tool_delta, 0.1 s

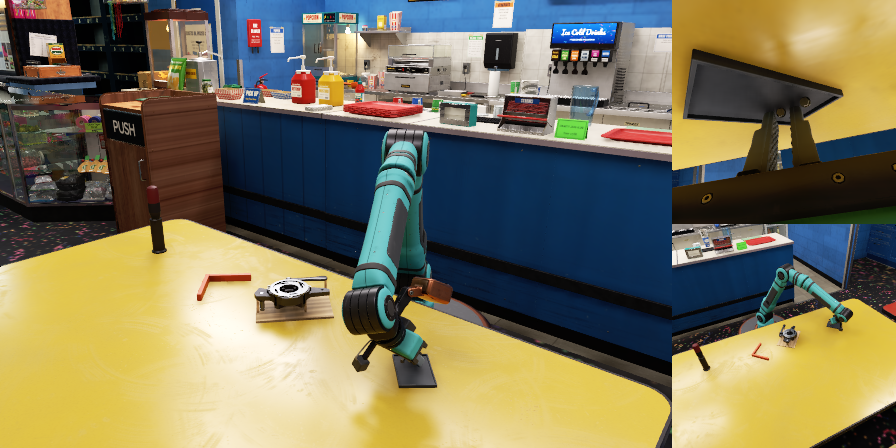R 168 644 985, 48 75 45, -69 1 72, 13. Base. Camera 1424, 0 33 95, 100 0 0

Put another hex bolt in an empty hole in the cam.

R500500500 B500500500
